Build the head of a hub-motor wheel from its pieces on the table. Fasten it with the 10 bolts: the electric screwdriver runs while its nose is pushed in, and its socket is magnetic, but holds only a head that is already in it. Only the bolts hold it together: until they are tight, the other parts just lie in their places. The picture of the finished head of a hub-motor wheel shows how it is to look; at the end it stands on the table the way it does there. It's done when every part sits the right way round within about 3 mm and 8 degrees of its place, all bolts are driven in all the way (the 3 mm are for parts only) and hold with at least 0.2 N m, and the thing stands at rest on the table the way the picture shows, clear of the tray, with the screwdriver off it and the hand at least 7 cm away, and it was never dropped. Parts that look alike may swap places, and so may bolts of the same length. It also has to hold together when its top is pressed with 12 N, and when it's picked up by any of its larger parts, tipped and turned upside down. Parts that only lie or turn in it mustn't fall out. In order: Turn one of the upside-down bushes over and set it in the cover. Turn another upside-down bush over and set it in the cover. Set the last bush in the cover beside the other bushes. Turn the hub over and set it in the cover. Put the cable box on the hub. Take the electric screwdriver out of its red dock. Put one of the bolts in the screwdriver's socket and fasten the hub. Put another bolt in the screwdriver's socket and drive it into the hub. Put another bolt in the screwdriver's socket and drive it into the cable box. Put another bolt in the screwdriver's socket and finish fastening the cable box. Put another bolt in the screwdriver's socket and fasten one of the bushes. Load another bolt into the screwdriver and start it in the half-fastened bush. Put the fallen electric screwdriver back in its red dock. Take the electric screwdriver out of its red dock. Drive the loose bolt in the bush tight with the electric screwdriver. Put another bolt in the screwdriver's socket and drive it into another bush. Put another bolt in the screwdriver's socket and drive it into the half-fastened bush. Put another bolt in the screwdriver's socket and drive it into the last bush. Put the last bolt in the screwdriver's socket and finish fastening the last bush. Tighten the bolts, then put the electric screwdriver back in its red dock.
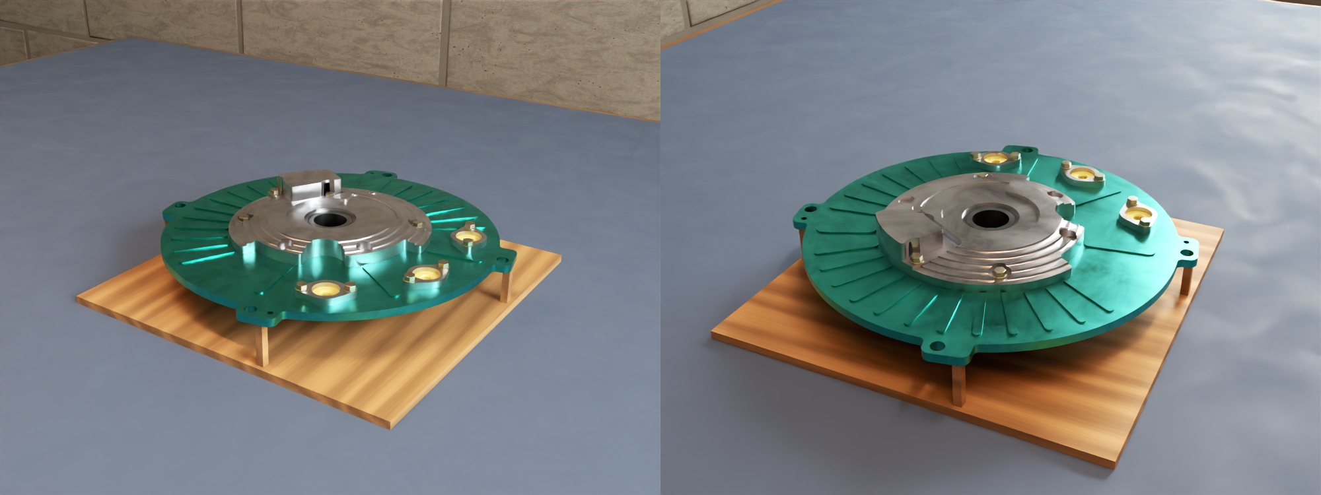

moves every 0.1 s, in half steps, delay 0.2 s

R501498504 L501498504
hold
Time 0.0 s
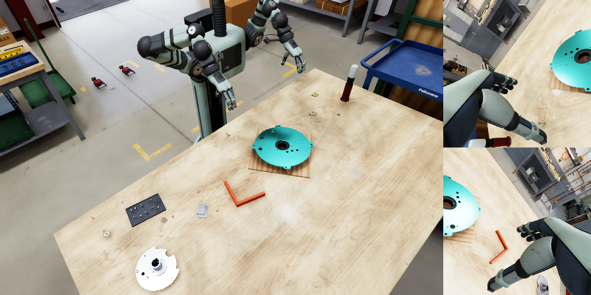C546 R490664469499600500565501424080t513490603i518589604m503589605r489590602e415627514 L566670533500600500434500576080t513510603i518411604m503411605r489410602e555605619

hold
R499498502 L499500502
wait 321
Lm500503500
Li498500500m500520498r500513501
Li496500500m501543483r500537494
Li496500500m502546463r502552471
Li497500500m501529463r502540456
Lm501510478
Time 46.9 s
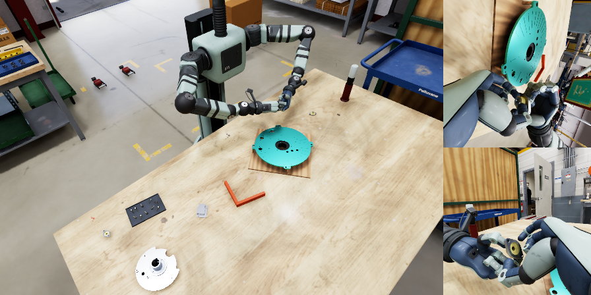C546 R556715526563545564578465448023t513515591i514564591m505537562r491534555e446677487 L555714525435458437501416555005t515473590i515450592m505462553r491464547e603674625

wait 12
Rt500503500i500497501
Rt501505500i501495501
hold
Rt501503500i501495500
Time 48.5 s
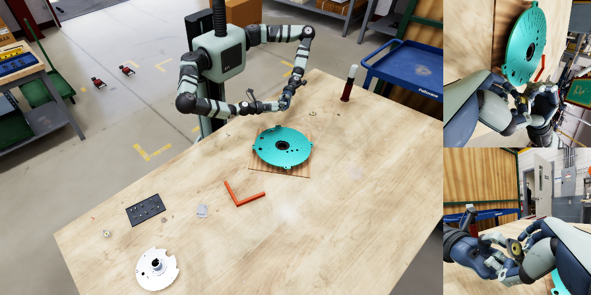C546 R557716526563545564578465448021t513516591i514562592m505537562r491534555e447677487 L555714525435458437501416555005t515473590i515450592m505462553r491464547e603674625

Rt500502500i500494500
Rt500502500i500494500
Rt500499499i500499499
Rt500501499i501497498m500500499r500500499
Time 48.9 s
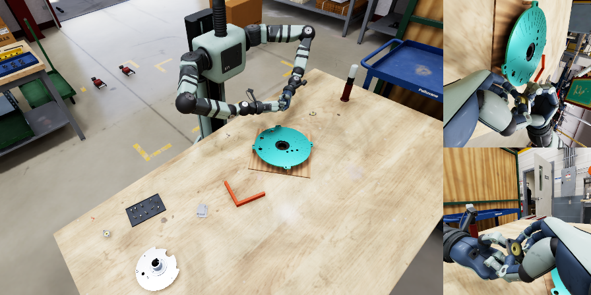C546 R557716526563545564578465448014t514520591i514556593m505537562r491534555e447677487 L555715525435458437501416555005t515473590i515450592m505462553r491464547e603674625

Rt500503499i501496498m500500497r500500497
Rt500503499
Rt500504499i500495499m500500497
Rm500500497r500500498
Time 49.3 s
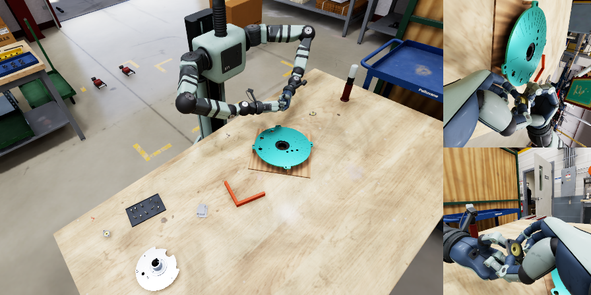C546 R557716526563545564578465448013t514520591i515556592m505537560r491534553e447677487 L555714525435458437501416555005t515473590i515450592m505462553r491464547e603674625

Ri501495498r500500498 Lt501495499
Rm500500497r500500498
Rr500500498
Rm500500498r500501498 Lt501495498
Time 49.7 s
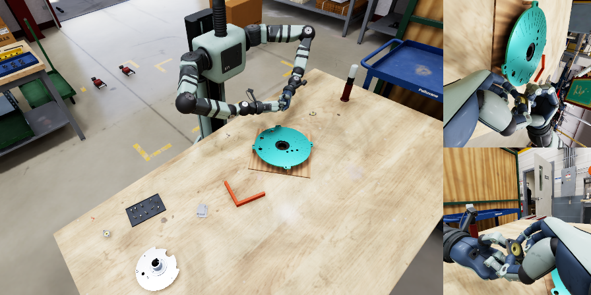C546 R557716526563545564578465448012t514521591i514556592m506537557r492534551e447677487 L555715525435458437501416555005t515473590i515450592m505462553r491464547e603674625

Lt500497499i500503499
Lt500499500i500501500
Rr500501499 Lt500501500i500499500
hold
Lt500501500i500499500
